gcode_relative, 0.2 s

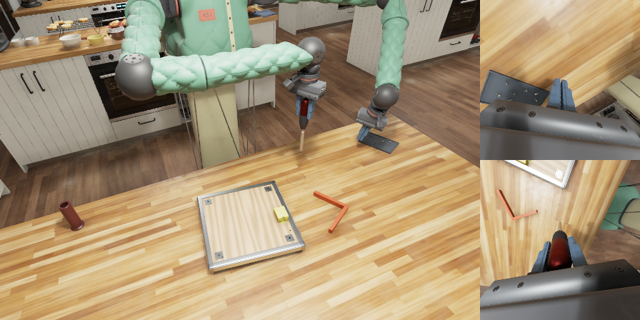R 638 138 293, 0 -1 -100, -90 -45 0, 32. L 603 449 76, -20 -16 -97, -67 -70 26, 2. Base. Camera 1390 -357 821, -74 24 -63, 36 93 -7

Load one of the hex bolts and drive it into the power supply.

T1 G91 G1 X-0.4 Y0.1 Z0.2 A0.0 B0.0 C0.0 S0.3
T2 G91 G1 X8.0 Y-38.1 Z1.8 A-0.7 B8.7 C12.2 S0.0
